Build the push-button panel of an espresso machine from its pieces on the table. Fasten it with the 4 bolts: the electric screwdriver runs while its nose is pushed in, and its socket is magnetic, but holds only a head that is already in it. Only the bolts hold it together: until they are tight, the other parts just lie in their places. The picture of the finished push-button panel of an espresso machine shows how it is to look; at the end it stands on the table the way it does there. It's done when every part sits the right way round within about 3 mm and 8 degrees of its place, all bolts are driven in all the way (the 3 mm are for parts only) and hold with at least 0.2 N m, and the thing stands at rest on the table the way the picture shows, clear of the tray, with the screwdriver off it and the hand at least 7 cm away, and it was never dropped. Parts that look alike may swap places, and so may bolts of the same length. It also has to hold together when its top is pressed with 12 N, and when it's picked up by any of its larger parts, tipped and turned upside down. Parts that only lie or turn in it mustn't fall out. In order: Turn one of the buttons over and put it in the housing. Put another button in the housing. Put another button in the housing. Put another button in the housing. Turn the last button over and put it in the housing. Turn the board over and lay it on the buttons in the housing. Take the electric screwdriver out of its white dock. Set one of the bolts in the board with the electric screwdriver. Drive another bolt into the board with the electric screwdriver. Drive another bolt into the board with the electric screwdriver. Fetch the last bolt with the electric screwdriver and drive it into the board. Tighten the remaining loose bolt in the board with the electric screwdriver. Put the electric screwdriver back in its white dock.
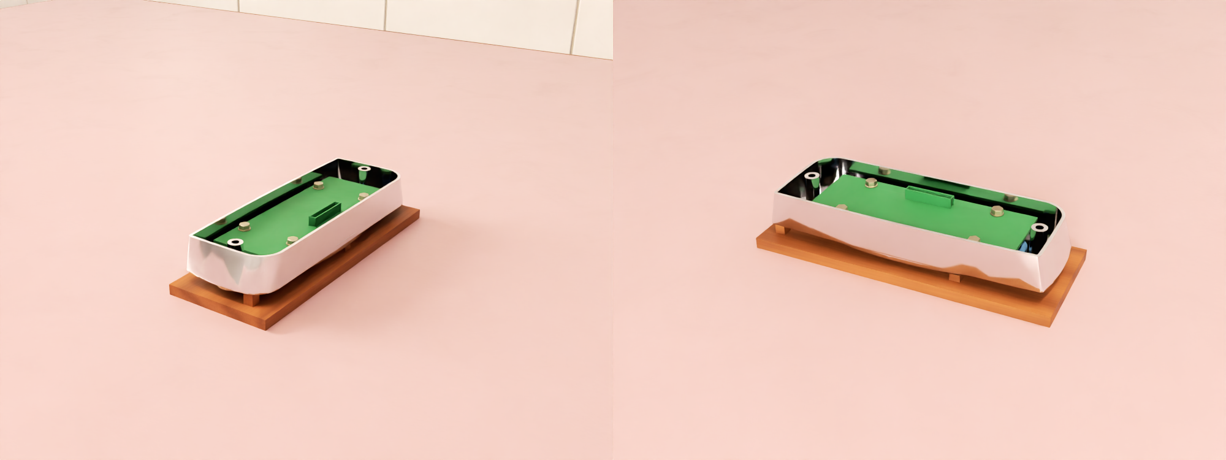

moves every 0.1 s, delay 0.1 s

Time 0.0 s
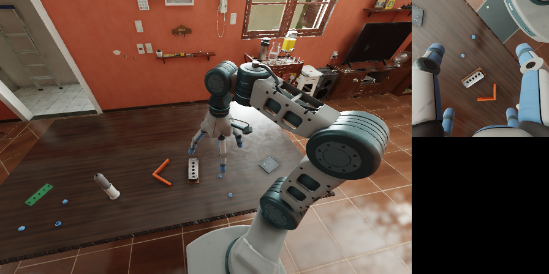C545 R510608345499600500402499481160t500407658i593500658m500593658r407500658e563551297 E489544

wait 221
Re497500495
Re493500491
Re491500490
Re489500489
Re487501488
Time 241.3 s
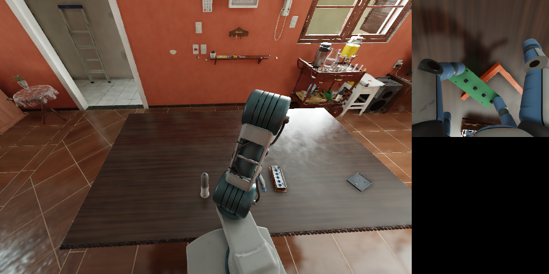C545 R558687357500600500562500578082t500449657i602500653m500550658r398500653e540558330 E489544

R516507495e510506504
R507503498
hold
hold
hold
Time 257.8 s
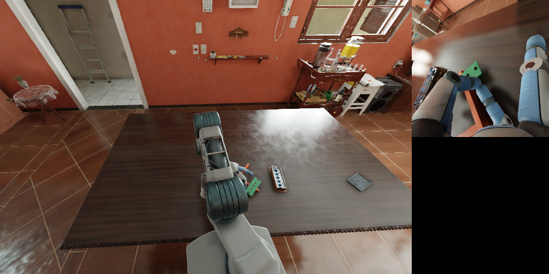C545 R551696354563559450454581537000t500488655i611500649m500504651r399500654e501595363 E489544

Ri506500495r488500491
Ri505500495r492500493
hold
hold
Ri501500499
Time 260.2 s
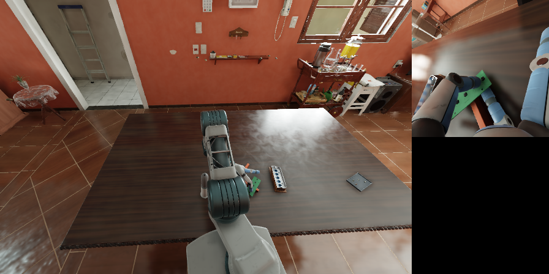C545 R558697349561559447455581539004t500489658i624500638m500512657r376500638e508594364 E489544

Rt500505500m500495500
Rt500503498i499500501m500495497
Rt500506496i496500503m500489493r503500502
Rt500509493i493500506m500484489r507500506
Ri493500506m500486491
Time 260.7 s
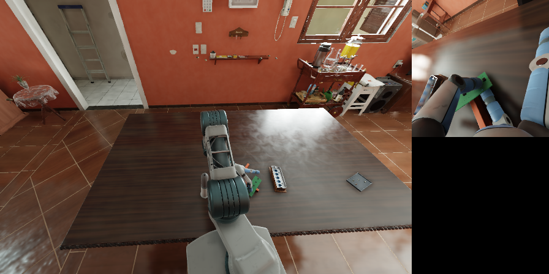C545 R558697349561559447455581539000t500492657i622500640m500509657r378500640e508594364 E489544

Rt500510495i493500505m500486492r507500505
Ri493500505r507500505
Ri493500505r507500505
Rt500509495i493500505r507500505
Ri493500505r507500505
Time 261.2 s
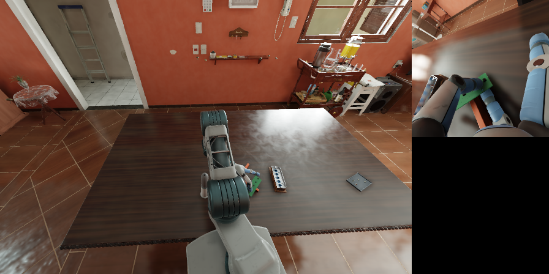C545 R558696349561559447455581539000t500493657i611500648m500509657r388500648e508594364 E489544

R500494499501500501500i493500504r507500504
R501484499502500502500i493500504r507500504
R501478499507500508500r506500503
R501477499513501515500i495500503r506500503
R501480498517501519500i496500502r505500503
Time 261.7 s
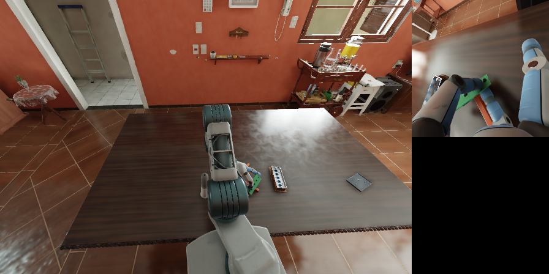C545 R558689349554571454447571547000t500493657i602500654m500508657r398500654e513579356 E489544

R501484498518500521500r504500502
R501488498519500522500
R502490499519501522500i499500500e529467446
R502491498518501522500i498500500e523477448
R501492498518500521500e519484454
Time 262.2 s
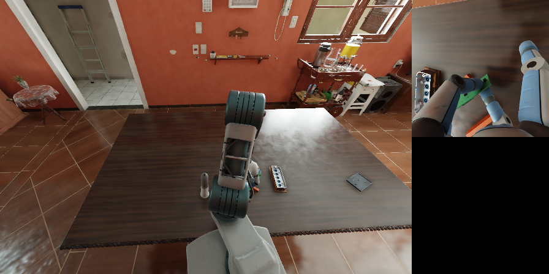C545 R558683349524595480429531563000t500493657i598500656m500508657r402500656e525559336 E489544

R502493499515500518500
R503495500512500514500e511495480
R502497500507500508500
R500499500
hold
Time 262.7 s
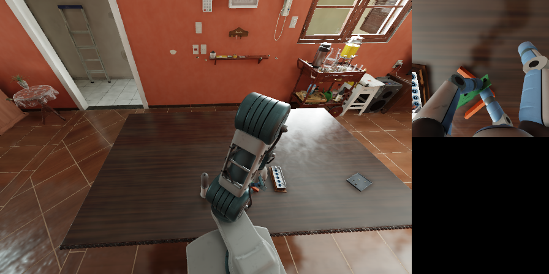C545 R558681349501600501425500566000t500493657i597500656m500508657r402500656e532555320 E489544

hold
hold
hold
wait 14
R499500501500500501500
R494500509500496503500
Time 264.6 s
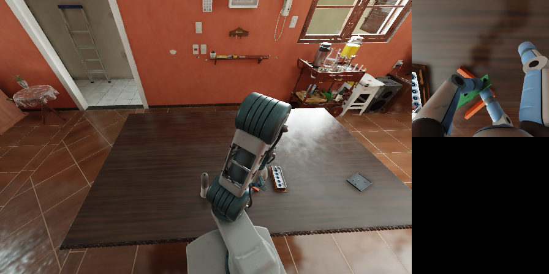C545 R558681349501600501425500566000t500493657i597500656m500508657r402500656e533555320 E489544

R487500520501490506500e500506508
R480500532502484509500
R474500540503481512500
R474503545505480517500
R476506545506480521500
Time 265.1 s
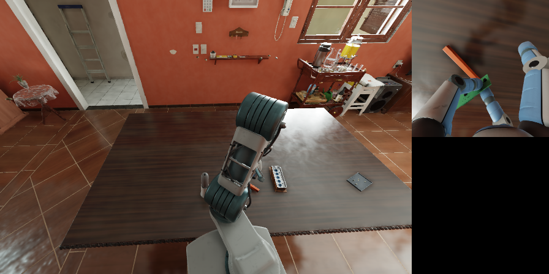C545 R550680362488599502414489549000t500493657i597500656m500508657r402500656e535557326 E489544

R478508541507482524500
R480510536508485526500
R482513533508487528500
R484514531508488529500m500486491
R486515529508489528500
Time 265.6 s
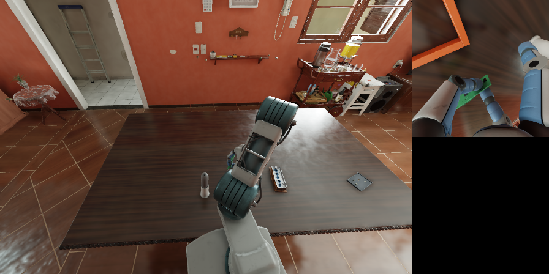C545 R537685382448585502416448518000t500493657i597500656m500508657r402500656e555572345 E489544

R487517526508490525500
R490520517506494517500m500486492
R494522508503498509500
R497518502
R498513499
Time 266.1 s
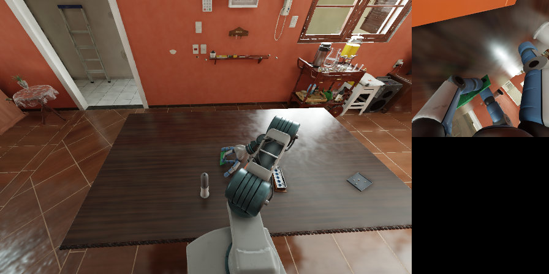C545 R529695393421562499438421501000t500493657i597500656m500508656r402500656e574602359 E489544

R500507499
hold
hold
hold
hold
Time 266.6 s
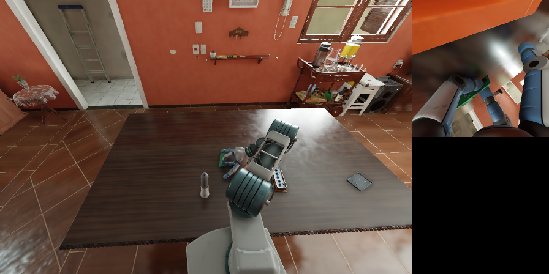C545 R529697393421561500439421501000t500493657i597500656m500508656r402500656e574603359 E489544

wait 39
Rt500506497m500491495
Rt500501499m500498499
Rt500498500m500502500
Rt500497500m500504500
hold
Rt500498500
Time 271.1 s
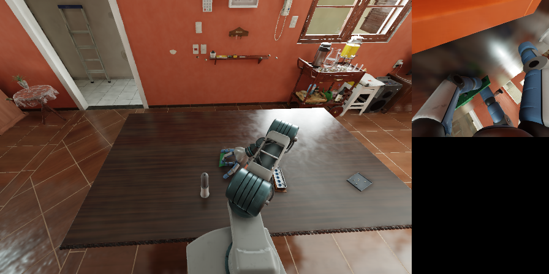C545 R529697393421561500439421501002t500490657i597500656m500511657r402500656e574602359 E489544

Rt500497500i503500498r497500498
R502501500
R505502500t500497500i503500499
R508502500t500496501m500499500
R510502500r499500500
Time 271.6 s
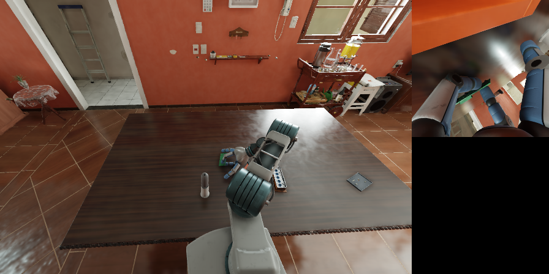C545 R531697393421562499438421500003t500490656i600500654m500512657r400500654e574602359 E489544

R510502500t500495502
R511501500t500495502
R511501500t500495502
R511499499
R511495499t500496501
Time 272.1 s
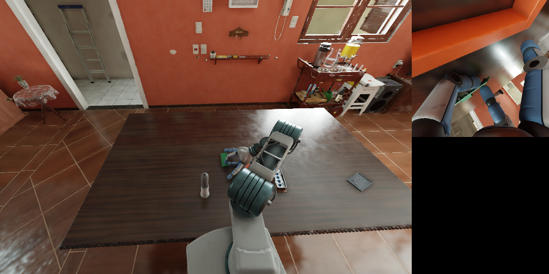C545 R536697393422562499438422501006t500487657i600500654m500511657r399500654e577603357 E489544

R510490501500502500500t500488500i508500496m500509500r493500496
R505483502498505498500t500480500i514500492m500522501r486500491
R498481502495510496500t500475500i515500491m500533501r484500489
R494485504491517492500t500470500i514500490m500538500r485500489
R494491505489522489500t500475500i511500491m500529500
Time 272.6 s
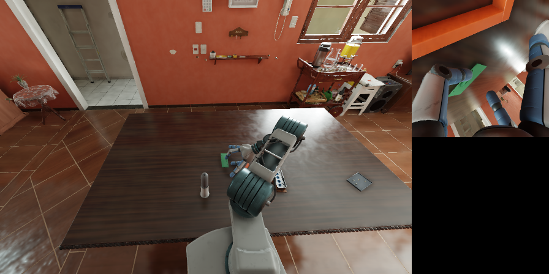C545 R538690394425565505435425512054t500463658i613500647m500535658r386500646e577596355 E489544

R494495506488524488500i508500493r494500495e464467488
R494497506488525487500r496500497
R493498506488524487500i503500498
R493499506488524487500
R494498507488524487500r499500499
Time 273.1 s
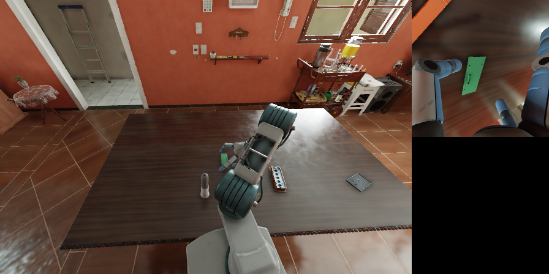C545 R535689397446582518436446556097t500442658i624500638m500558658r377500639e559580349 E489544

R493497507488524487500
R494497507488524487500
R494497507488525487500
R494497507488525487500
R494497507488524487500
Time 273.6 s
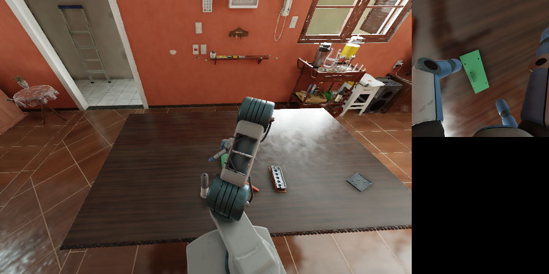C545 R533688401477596515465477591097t500442658i624500638m500558658r376500638e535571347 E489544

R494498508488524487500
R494499508489523488500
R495499507491519490500
R496499505493513493500
R499500502497506496500
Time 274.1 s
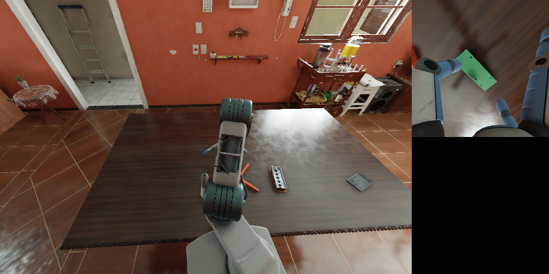C545 R531687404498600503497497600097t500442658i624500638m500558658r376500638e524573350 E489544

hold
R500500500500500500500
hold
hold
hold
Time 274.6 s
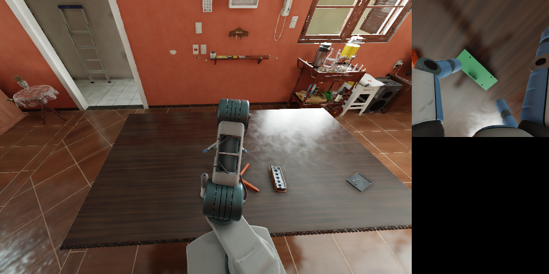C545 R531687405500600501500499600097t500442658i624500638m500558658r376500638e522574351 E489544

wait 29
R498505497
R494512494
R492518493
R492521493500501500500
R495520495
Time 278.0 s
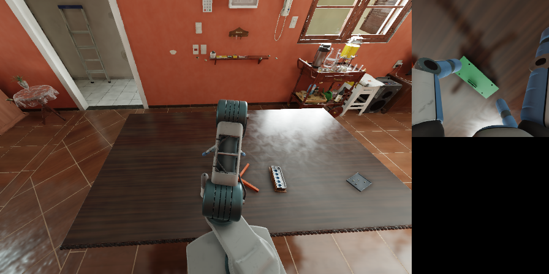C545 R528694402500600501500499600097t500442658i624500638m500558658r376500638e521577352 E489544

R498516498
R500510500
hold
hold
Rt500505500m500495500
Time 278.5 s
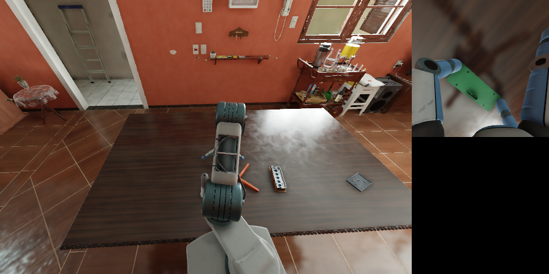C545 R527699401500600501501499600097t500442658i624500638m500558658r376500638e521579354 E489544

hold
Rt500505500
Rt500505500m500500499
Rt500505500
Rt500505500
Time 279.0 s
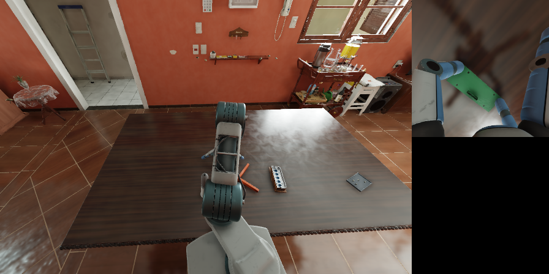C545 R527699401500600501501499600089t500448658i624500638m500556657r376500638e521579354 E489544

Rt500505499
Rt500506500
R499500500t500502499m500497500
R499499500t500504499i498500502m500491500r502500502
R499499501t500505499i494500505m500489500r506500505
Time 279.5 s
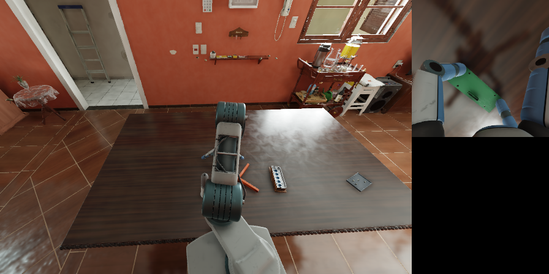C545 R527699401500600501501499600087t500452657i624500638m500558657r376500638e521579354 E489544

Ri493500506r507500506
Ri493500506r507500506
Ri493500505r507500505
Ri493500505r507500505
Ri494500504r506500504
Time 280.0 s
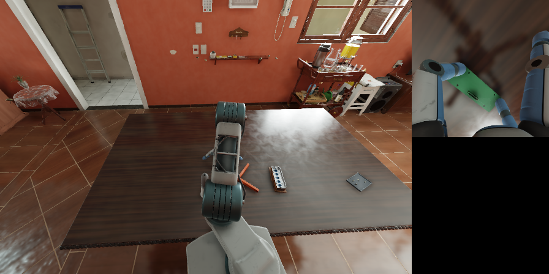C545 R527699402500600501501499600086t500451657i614500646m500557658r385500646e520579354 E489544

Ri493500505r507500505
Ri493500504r507500504
Ri495500503
Ri498500501
Ri497500501r504500502
hold
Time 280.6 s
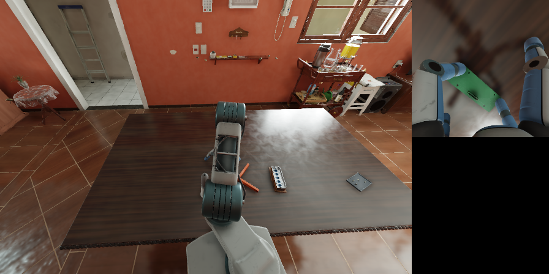C545 R527699401500600501501499600086t500451657i604500652m500557658r396500653e521579354 E489544

Ri497500501
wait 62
R500499500t500503499i504500498m500492499r496500498
Rt500497500i511500494m500497500r487500492
R500498501t500491500i519500487m500501500r483500488
R500497501t500491500i515500489m500503500r484500488
R500496500t500493500i512500491r489500491
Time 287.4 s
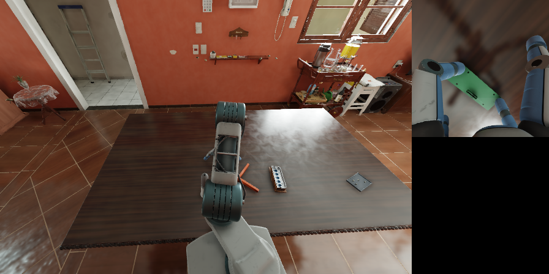C545 R527698402500600501501499600091t500446658i615500646m500556658r385500645e520578354 E489544

R500495499m500502500
R500493500t500499500i504500497
R500492500r498500499
R500493500
R500494500
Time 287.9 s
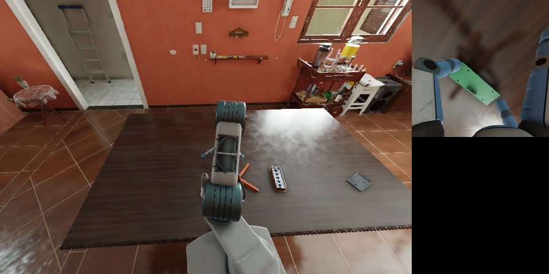C545 R527695402500600501501499600098t500441657i624500638m500558658r376500638e520576352 E489544

R499496500
hold
hold
hold
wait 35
R500503500
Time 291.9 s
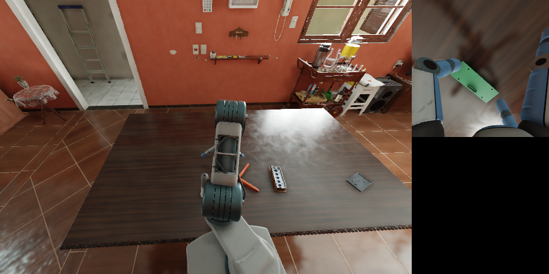C545 R527693402500600501501499600098t500441657i624500638m500558658r376500638e520576352 E489544

R500509501
R500513501
R500513501
R500509501
hold
